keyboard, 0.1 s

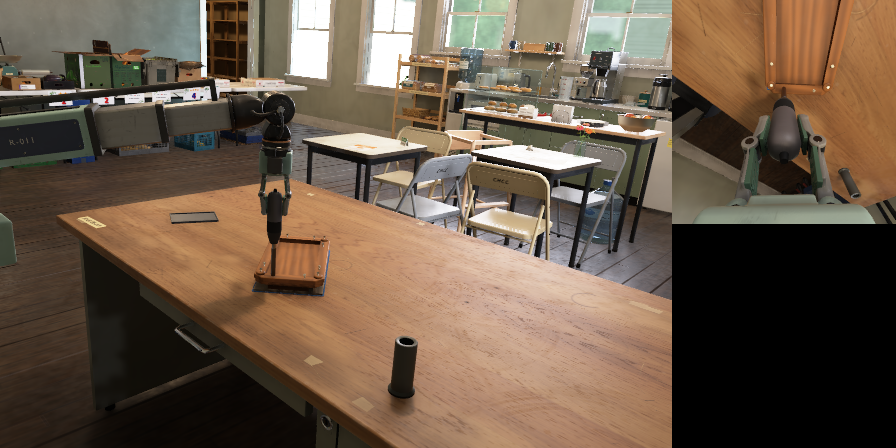R -119 370 1241, 0 100 0, 100 0 4, 34. Base. Camera 578, 2 31 95, 100 -6 0

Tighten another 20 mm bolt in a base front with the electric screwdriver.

> d1 r3 w1 x10
